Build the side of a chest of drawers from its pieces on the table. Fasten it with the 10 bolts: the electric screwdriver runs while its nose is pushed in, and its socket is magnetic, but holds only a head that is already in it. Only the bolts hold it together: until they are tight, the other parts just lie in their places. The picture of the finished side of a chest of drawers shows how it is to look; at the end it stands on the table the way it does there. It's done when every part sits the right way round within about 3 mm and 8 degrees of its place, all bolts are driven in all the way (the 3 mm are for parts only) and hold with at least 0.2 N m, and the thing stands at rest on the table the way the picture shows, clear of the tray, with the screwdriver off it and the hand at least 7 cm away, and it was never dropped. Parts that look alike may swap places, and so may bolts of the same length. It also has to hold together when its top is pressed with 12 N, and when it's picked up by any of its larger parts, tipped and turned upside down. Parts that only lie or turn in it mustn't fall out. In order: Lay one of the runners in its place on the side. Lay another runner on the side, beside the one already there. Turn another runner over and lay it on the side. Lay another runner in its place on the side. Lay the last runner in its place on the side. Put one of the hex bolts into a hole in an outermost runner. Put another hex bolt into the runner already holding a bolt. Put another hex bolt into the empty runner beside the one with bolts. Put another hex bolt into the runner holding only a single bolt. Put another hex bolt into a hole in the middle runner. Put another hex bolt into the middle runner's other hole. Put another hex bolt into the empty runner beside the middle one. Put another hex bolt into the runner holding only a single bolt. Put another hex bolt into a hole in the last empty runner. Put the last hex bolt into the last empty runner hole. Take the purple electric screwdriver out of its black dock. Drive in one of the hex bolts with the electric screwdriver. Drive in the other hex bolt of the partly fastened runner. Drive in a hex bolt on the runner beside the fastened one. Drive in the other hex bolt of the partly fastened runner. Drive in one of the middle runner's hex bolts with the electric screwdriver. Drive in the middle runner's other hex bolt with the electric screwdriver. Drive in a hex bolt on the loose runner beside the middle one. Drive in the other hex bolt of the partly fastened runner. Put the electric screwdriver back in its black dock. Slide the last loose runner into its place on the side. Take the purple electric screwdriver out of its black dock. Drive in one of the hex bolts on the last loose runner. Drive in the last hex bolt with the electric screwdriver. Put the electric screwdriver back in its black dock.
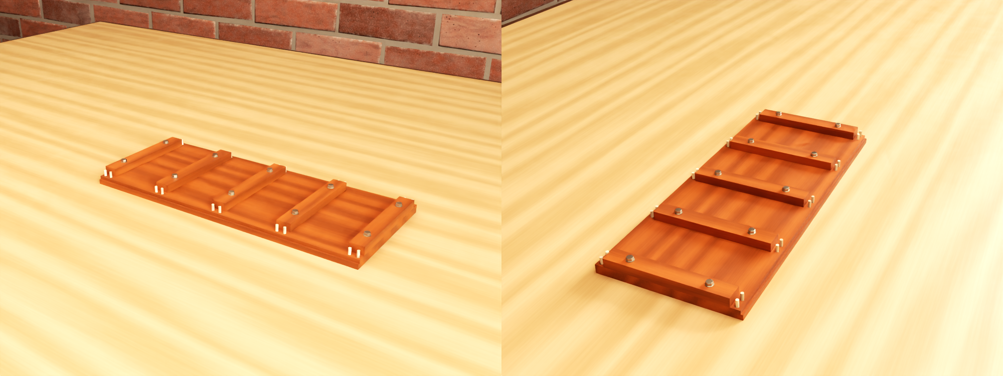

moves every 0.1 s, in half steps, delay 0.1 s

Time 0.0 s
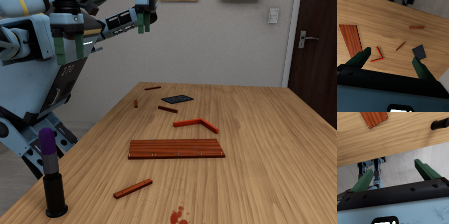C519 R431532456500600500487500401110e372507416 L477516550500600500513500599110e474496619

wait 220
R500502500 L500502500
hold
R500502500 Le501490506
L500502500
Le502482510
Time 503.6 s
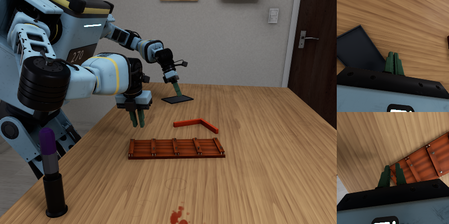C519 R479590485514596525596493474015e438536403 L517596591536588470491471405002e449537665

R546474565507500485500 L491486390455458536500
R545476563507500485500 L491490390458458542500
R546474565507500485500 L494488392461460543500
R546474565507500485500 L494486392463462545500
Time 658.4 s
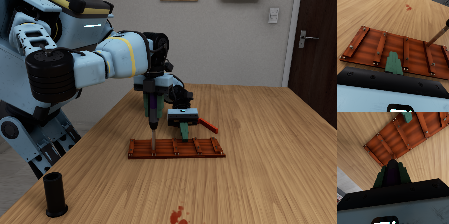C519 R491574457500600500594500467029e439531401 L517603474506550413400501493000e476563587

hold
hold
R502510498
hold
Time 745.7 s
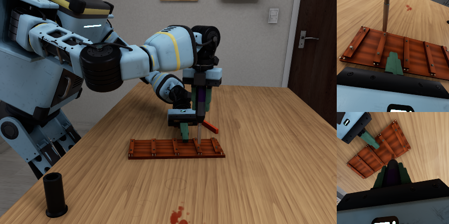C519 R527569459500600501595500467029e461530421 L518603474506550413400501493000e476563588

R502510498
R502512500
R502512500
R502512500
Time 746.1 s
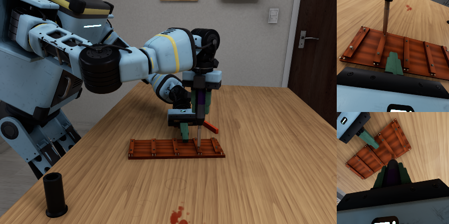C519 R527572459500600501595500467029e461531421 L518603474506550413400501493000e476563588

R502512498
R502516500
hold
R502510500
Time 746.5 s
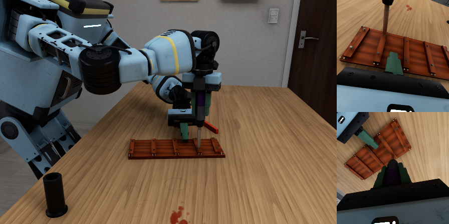C519 R527573459501600500595499467029e461531421 L517603474506550413400501493000e476563587

hold
R502510498
R502512498
R502512498
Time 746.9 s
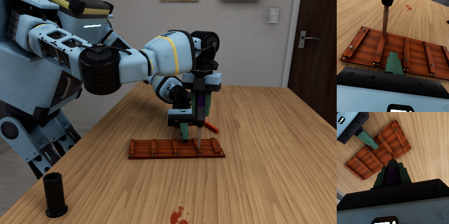C519 R527573459501600501595499467029e461531421 L517603474506550413400501493000e476563587

hold
R502512498
hold
R502512498
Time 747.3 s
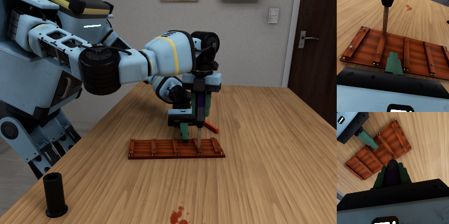C519 R527573459501600501595500467029e461532421 L517603474506550413400501493000e476563587

R502512500
hold
R502514500
hold
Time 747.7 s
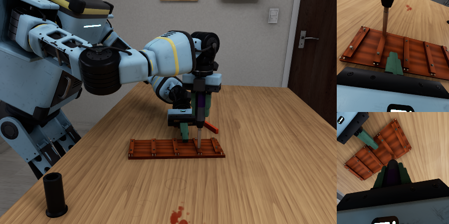C519 R527573459501600500595500467029e461532421 L517603474506550413400501493000e476563587

R502512498
hold
R502512498
hold
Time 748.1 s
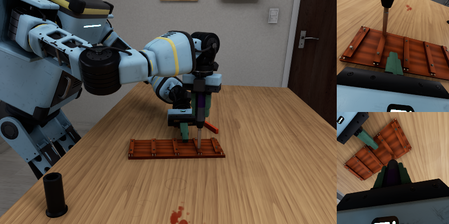C519 R527574459501600501595500467029e461532421 L517603474506550413400501493000e476563587

hold
R502514500
hold
hold
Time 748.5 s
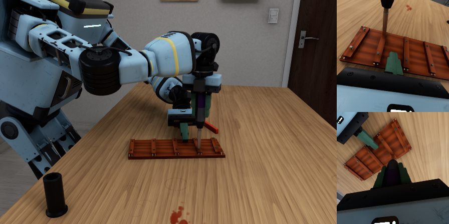C519 R527574459501600500595500467029e461532421 L517603474506550413400501493000e476563587

R502512498
hold
hold
hold
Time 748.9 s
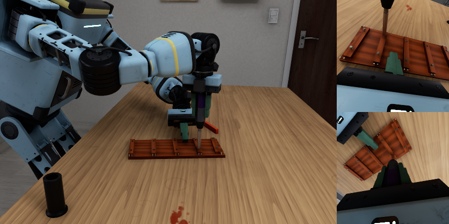C519 R527574459501600501595500467029e461532421 L517603474506550413400501493000e476563588

R502514498
hold
hold
hold
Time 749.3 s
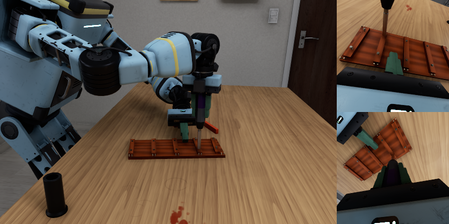C519 R527574459501600501595500468029e461532421 L517603474506550413400501493000e476563587

hold
R502514500
hold
hold
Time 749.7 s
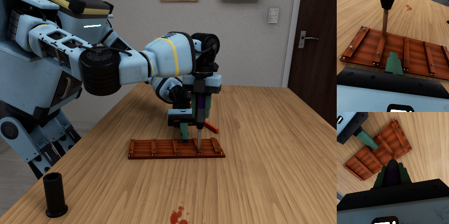C519 R527574459500600500595500467029e461532421 L517603474506550413400501493000e476563587

hold
hold
R502514498
hold
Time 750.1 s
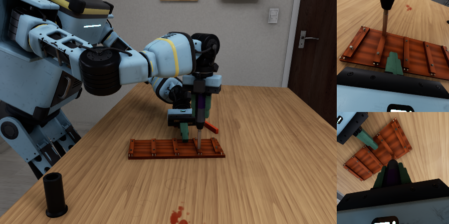C519 R527574459500600500595500467029e461532421 L517603474506550413400501493000e476563588

hold
hold
hold
hold
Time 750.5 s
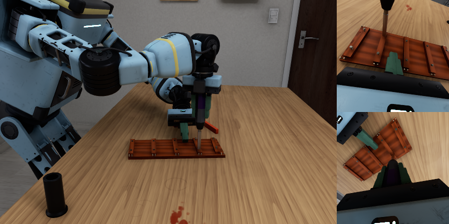C519 R527575459500600501595500467029e461532421 L517603474506550413400501493000e476563588

R502514498
hold
hold
hold
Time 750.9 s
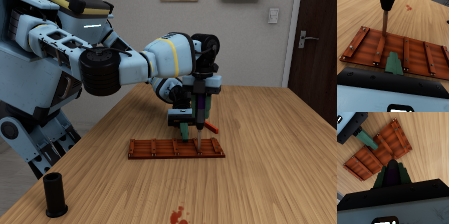C519 R527575459501600501595500468029e461532421 L517603474506550413400501493000e476563587

R502514498
hold
hold
hold
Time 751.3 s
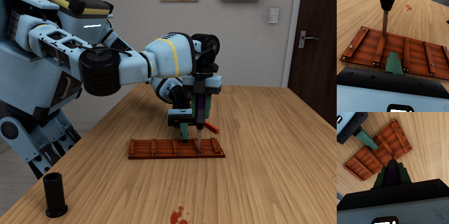C519 R527575459500600501595500468029e461532421 L517603474506550413400501493000e476563587

hold
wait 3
Re494600558
hold
hold
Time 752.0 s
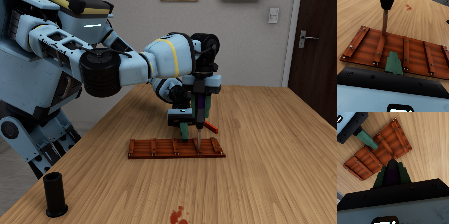C519 R527574459500600499595500469029e461542428 L517603474506550413400501493000e476563588

hold
R502514498
hold
hold
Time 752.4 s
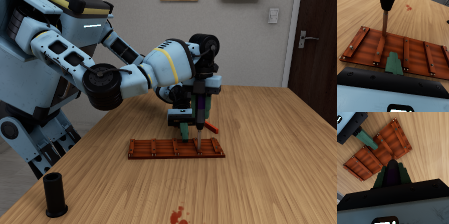C519 R527575459501600501595500467029e460544429 L517603474506550413400501493000e476563587

hold
R502512498
R502506498e499496494
R502498498
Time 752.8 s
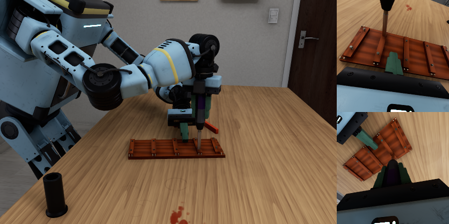C519 R527575459501600501595500467029e460544428 L517603474506550413400501493000e476563588

R502492498e503484491
R502488500
R502480500e505478491
R501478506e507476493
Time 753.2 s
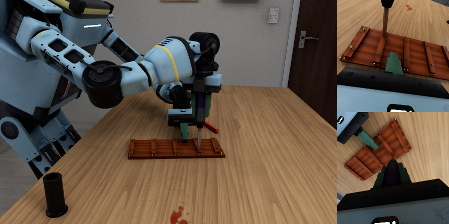C519 R527572459500600501594500467029e461540427 L518603474506550413400501493000e476563588

R501486520e510476496
R501492540e513476506
R501492563e520468513
R501490575e525462518
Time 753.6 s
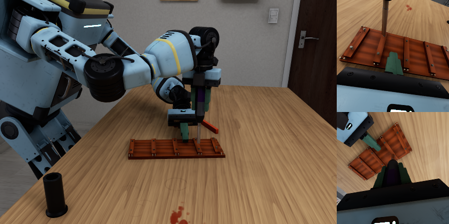C519 R527569465500600500594500467029e464535427 L518603474506550413400501493000e476563587

R499494565e523466516
R500496545e516474511
R502500522
R503504506e502488500
